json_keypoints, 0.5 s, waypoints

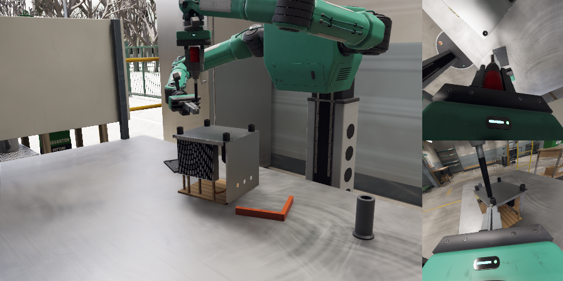R 510 -163 225, 26 95 -18, 96 -26 0, 2. L 516 -147 374, 0 0 -100, 69 -72 0, 34. Camera 1343 864 438, -64 -73 -24, -75 67 -3
{"right": {"points": [478.8, -276.3, 247.5, 499.4, -159.7, 225.4, 520.2, -165.4, 225.4]}, "left": {"points": [515.5, -147.3, 494.4, 534.5, -166.4, 374.3, 496.9, -127.4, 374.4]}}

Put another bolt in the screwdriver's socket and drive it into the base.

{"right": {"points": [478.5, -276.3, 247.4, 499.8, -159.9, 225.2, 519.1, -165.2, 225.1]}, "left": {"points": [515.4, -149.0, 493.4, 530.8, -164.6, 373.4, 500.3, -132.9, 373.4]}}
